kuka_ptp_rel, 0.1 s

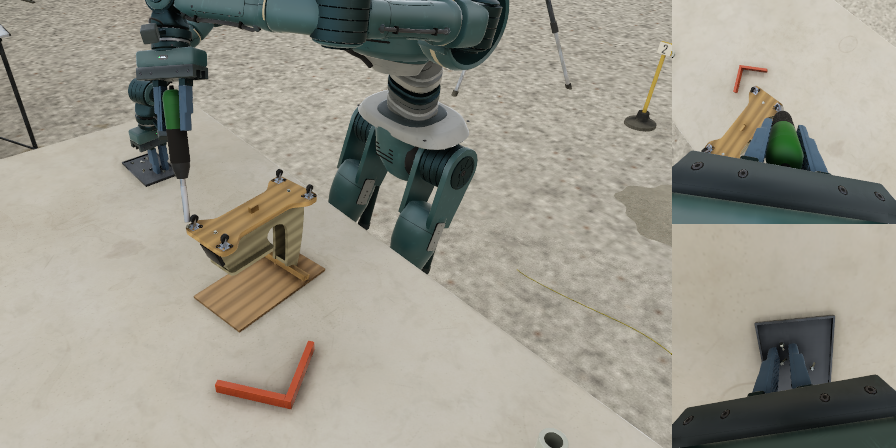R joints 58 56 -86 76 -102 63 -78, 465 -391 15, 0 0 -100, 99 17 0, 15. L joints 103 3 -97 66 -103 102 -87, 573 54 350, 29 40 -87, 58 -80 -17, 34. Torso joints 449. Base. Camera 899 927 800, -49 -64 -60, -79 61 0

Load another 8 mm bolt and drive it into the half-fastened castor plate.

L: GRIP(0.0)
